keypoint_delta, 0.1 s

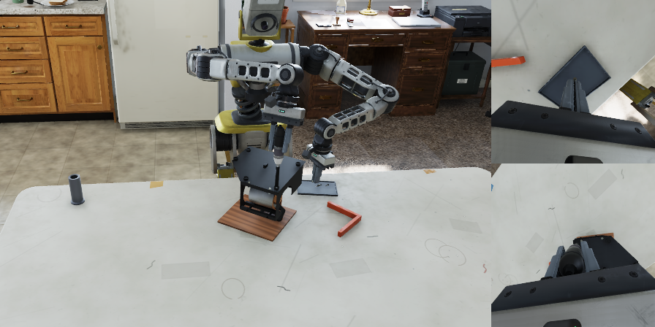R 115 699 1329, -12 95 -30, -92 0 39, 30. L 287 984 1628, -6 100 3, -51 -5 86, 2. Base. Camera 1037, 1 49 87, 100 -3 0

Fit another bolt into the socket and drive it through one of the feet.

R501506498471500513526499489 L515459487460492501452495507
